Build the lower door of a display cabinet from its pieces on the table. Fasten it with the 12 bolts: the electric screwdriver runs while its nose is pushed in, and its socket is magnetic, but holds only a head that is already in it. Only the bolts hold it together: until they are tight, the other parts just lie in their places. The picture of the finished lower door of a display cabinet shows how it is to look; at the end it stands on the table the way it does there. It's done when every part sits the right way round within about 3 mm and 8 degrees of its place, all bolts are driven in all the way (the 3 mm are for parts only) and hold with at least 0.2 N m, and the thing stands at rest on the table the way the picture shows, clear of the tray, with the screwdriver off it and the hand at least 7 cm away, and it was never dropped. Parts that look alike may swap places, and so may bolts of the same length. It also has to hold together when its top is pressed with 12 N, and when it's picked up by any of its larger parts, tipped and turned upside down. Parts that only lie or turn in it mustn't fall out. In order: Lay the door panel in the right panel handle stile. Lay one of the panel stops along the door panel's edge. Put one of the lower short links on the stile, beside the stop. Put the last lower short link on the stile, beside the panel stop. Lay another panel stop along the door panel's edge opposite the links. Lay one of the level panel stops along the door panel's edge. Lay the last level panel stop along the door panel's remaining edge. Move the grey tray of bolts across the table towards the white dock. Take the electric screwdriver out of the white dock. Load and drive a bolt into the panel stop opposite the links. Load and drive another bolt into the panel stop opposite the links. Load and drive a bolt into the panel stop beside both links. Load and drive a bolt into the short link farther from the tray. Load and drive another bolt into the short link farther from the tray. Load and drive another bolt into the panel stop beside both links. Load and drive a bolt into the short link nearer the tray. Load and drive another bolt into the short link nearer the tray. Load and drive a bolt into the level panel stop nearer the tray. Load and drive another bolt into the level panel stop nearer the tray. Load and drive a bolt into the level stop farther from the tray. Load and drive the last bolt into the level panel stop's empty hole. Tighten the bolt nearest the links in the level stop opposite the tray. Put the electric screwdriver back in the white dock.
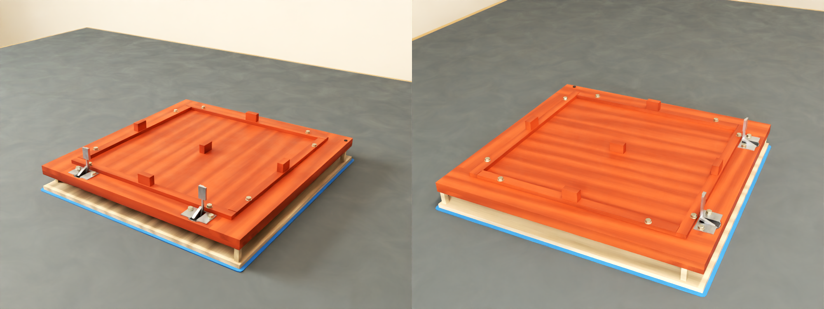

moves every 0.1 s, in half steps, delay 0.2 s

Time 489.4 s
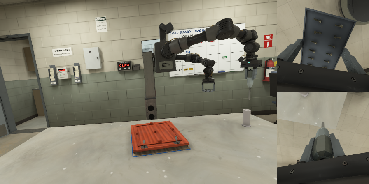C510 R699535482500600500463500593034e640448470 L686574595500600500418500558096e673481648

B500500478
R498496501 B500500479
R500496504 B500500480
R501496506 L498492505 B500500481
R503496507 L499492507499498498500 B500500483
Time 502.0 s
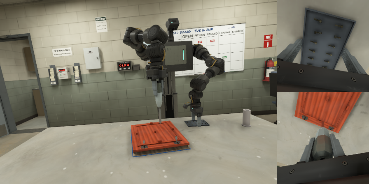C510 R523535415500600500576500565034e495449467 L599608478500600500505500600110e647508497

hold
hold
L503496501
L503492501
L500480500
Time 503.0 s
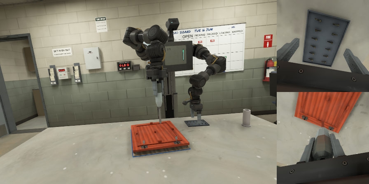C510 R523535415500600500576500565034e495449467 L597599478500600500504500600110e649503494

L486458502500500500500
L489470501e494476492
L496486500
L498494501
hold
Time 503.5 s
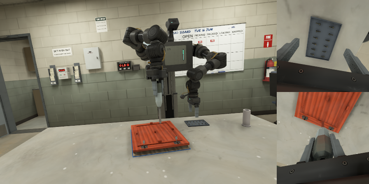C510 R523535415500600500576500565034e495449467 L594590478500600500504500600110e648497492

hold
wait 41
R502496504500504500500 L501500502500494500475
R503496505500512500500e501490502 L500502504500484500500
R506494513500524500500 L499504507500470500460
R511492519500538500500 L498508510500454500460e497500499
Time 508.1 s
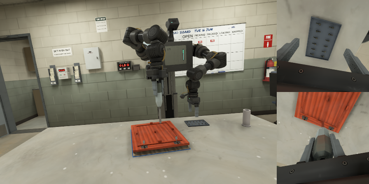C510 R523535415500600500579500562034e495449467 L594590478500600500499500600102e648497492

R515492526500554500500e489490505 L498510514500434500460
R516494530500568500500 L494512516500418500461e495510504
R521492534500578500500e490484507 L494516520500406500460e494516507
R522492536502580499500e492486506 L493516519497402499465e494516507
R522490536502580499500e492488506 L494518520500404500479e494516507
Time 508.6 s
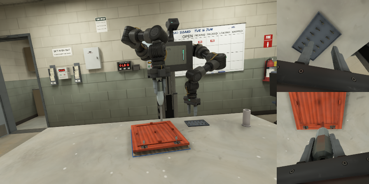C510 R527534422500600500599500515034e492447468 L593593482500600500441500581030e647499493

R522492536500582500500e492488506 L495518518500410500500
R522492536500582500500 L495518513500426500500
R522490538502582499500e495486504 L497518512500442500500
R522490538502582499500e497486504 L499514507500460500500
R522490536500582500500 L501512506500478500500
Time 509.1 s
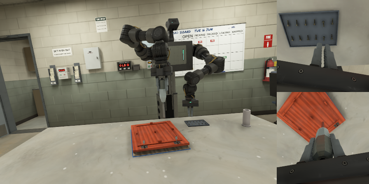C510 R532533430500600500588500452034e490445469 L591597485500600500404500526007e646504495

R522492536500582500500e500488504 L500508504
R520492537502582499500
R519490535502580499500e499492503
R519490535500582500500e502484504
R517490532500574500500e506480504
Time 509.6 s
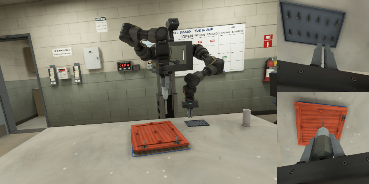C510 R538531440500600500527500404034e489442471 L591599486500600500401500512007e646507497

R516494528500562500500
R515494522500548500500
R510496515500534500500
R504496509502520499500
hold
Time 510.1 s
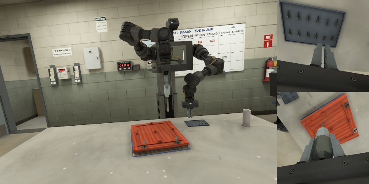C510 R542530446500600499476499403034e489440471 L591599487500600500401500513007e646507497

hold
hold
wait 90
L500504500500498500500
L500512500
L500522500
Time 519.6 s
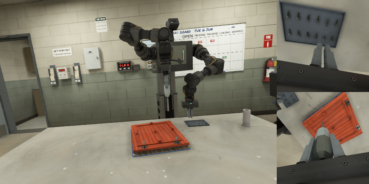C510 R542530447500600500473500404034e489440471 L591599486500600500401500513007e646507497

L500530500498498501500
L500530500
L500528500500498500500
L497520499
L498512501
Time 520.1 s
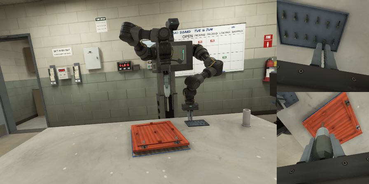C510 R542530447500600500473500404034e489440471 L591606486500600500401500511007e645511499

hold
L501504502
L501504502500500500497
hold
hold
hold
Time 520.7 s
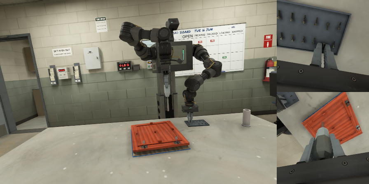C510 R542530447500600500473500404034e489440471 L591608486500600500401500510007e644512499

hold
L501504502500500500497
hold
hold
L501504502500500500505
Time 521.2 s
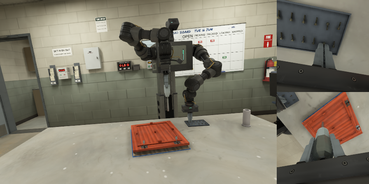C510 R542530447500600500473500404034e489440471 L591608486500600500401500510001e644512499

hold
hold
hold
hold
hold
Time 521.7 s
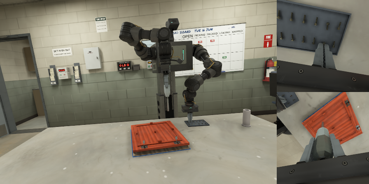C510 R542530447500600500473500404034e489440471 L591608486500600500401500510002e644512499

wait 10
L501498502
L500490500
L499476498497502504500
L497466495496506506500
L490460485492514517500
L482460475487524528500
L471466463477536544500
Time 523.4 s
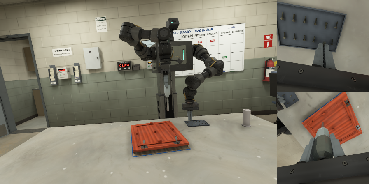C510 R542530447500600500473500404034e489440471 L590603485497600498401497513002e646510498

L463472454467546556500
L455476448458550562500
L454476444449552566500
L454472440439550567500
L457472441432544566500
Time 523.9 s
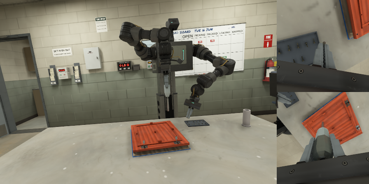C510 R542530447500600500473500404034e489440471 L580594473447583481426465557002e672512502

L459472442428536563500
L463472445426528559500
L472474456434520551500
L479478466444514540500
L485484478458508529500
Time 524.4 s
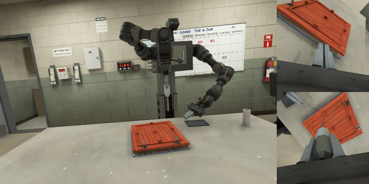C510 R542530447500600500473500404034e489440471 L570587458409528470465484592002e671528514

L490490487474504519500
L495494494487500510500
L496496497495500504500
hold
L501500502
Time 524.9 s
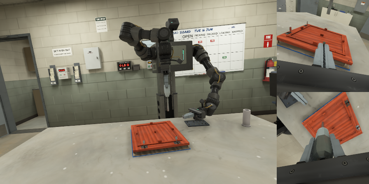C510 R542530447500600500473500404034e489440471 L568585455405507469469500595002e661534517

hold
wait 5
R505498502
R516500506
R535502512
R563506521
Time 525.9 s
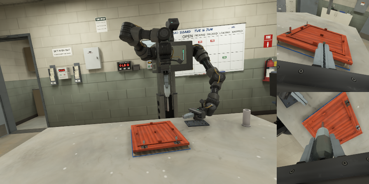C510 R542530447500600500473500404034e489440471 L568585455405507470470500595002e661535518

R584510527e570500480
R595510528
R588508527
R568506521
R543504515
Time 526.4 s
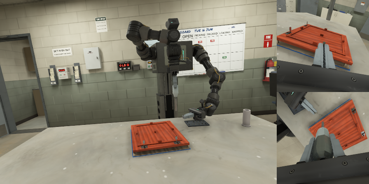C510 R558532452500600500473500404034e503441467 L568585455405507470470500595002e661535518

R517500508
R504498503
hold
hold
hold
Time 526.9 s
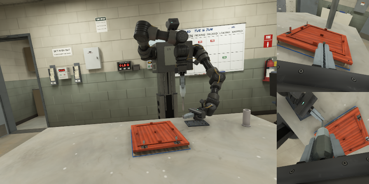C510 R568534455500600500473500404034e512443465 L568585455405507470470500595002e661535518

hold
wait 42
R501504502
R503516501
R501528502
R501534502
